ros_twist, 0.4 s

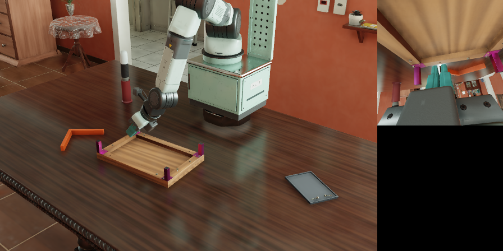R 418 -109 60, 7 -66 -75, 100 10 0, 6. Camera 1365 983 815, -67 -58 -46, -65 76 0

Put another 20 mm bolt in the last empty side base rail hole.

twist: {linear: {x: 0.001, y: -0.005, z: -0.015}, angular: {x: 0.00, y: 0.00, z: 0.00}}
gripper: {position: 0.004}
